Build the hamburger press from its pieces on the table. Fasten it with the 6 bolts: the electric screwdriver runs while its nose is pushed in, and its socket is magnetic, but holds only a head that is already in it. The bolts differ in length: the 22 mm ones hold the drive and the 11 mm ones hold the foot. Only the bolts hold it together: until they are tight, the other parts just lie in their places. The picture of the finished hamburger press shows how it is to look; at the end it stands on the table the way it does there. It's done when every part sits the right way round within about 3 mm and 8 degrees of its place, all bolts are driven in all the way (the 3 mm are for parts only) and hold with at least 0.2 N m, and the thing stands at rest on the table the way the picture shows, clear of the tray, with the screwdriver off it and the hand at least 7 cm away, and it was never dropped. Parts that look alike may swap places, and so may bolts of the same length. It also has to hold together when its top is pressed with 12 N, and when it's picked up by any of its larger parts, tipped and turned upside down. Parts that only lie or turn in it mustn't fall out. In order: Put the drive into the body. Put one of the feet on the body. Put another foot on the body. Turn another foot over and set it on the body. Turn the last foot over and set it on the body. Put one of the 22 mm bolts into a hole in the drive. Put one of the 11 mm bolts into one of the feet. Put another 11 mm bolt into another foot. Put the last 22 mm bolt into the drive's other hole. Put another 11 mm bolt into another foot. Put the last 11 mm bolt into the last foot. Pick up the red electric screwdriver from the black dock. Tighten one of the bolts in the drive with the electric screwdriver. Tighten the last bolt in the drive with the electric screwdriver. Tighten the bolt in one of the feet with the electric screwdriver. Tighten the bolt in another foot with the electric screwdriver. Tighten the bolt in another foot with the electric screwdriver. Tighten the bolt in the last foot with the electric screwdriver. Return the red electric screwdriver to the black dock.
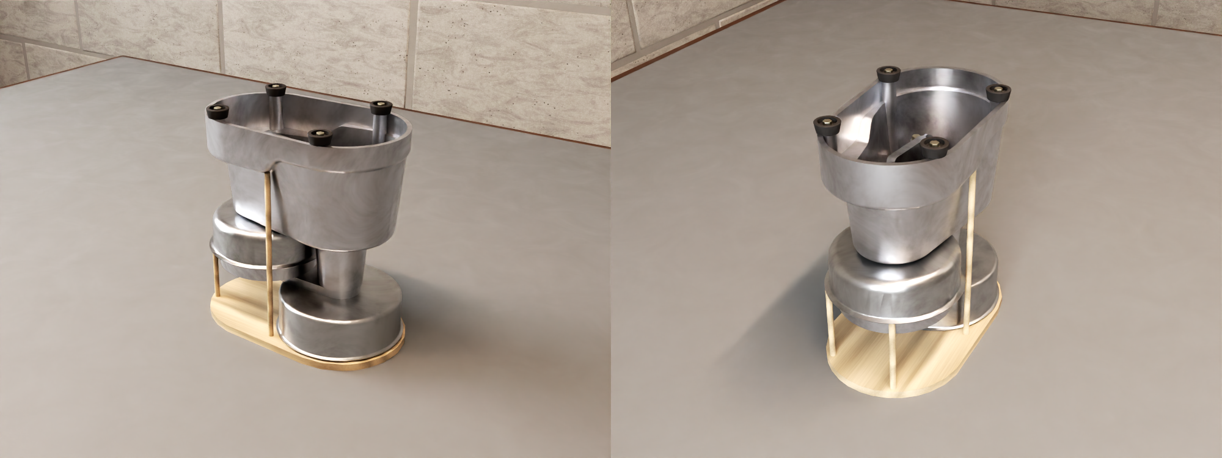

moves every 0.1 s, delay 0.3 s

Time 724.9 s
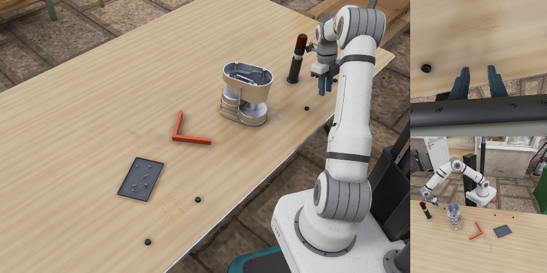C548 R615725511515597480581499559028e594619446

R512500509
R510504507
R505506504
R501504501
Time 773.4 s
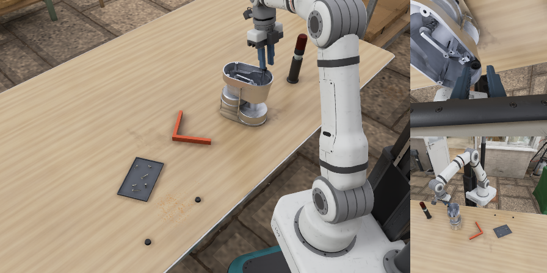C548 R554682496515597480581499559027e569599422

R548509526
R547511526
R546513524
R547515522
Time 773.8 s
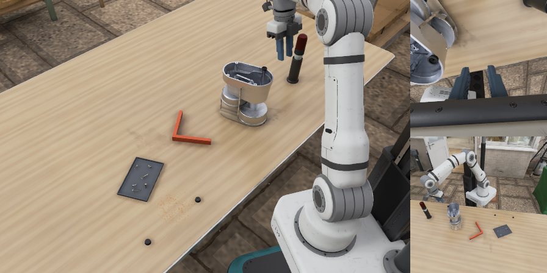C548 R571681505515597480581500559028e575602427

R547517521
R546520522
R544522523
R543523523
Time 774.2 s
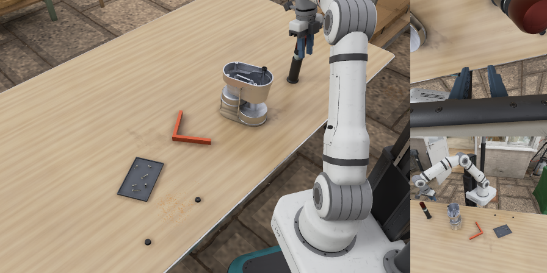C548 R591686515515597480581500559028e583609437

R542524522
R540527520
R538531519
R535536517
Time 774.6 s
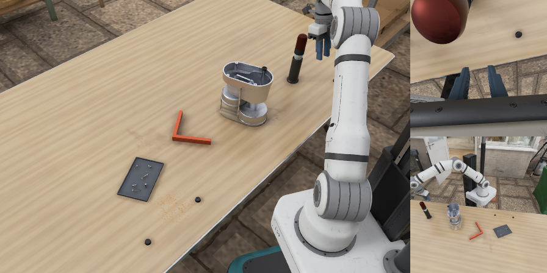C548 R608694524515597480581500559028e591619446

R532540516
R523541511
R514539507
R506528503
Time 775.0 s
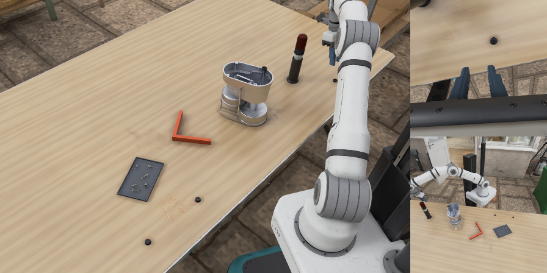C548 R625706532515597479581500559028e600634456

R502517501
R500506500
hold
hold
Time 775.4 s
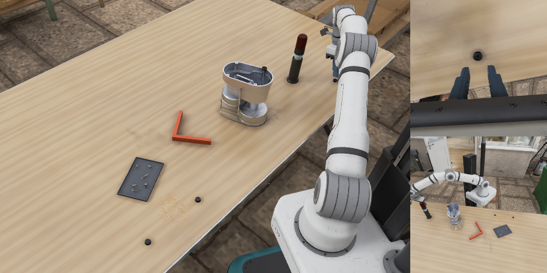C548 R634724537515597479581500559028e604645461

hold
hold
hold
hold
R500500500
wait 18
R499502500
R499504500
R499506500
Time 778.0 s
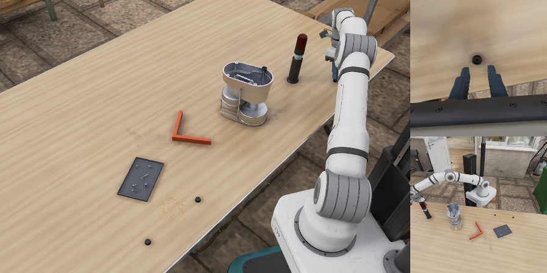C548 R634726537516597480581499559028e604646461

R499506500
R499506500
R499505500
R499505500
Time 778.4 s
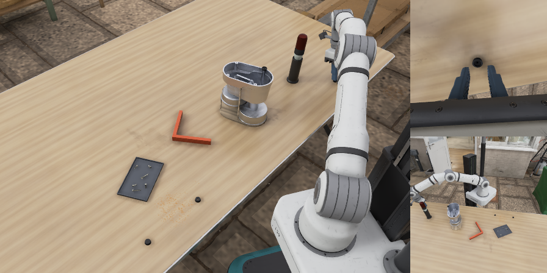C548 R634728537516597480581499559028e604646461

R500505500
R500505500
R500503500
R500502500
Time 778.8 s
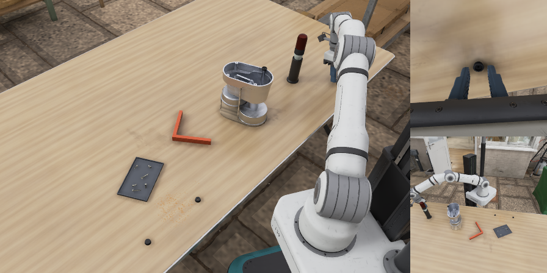C548 R633730537516597480581499559028e604647461

R500502500
R500502500
hold
hold
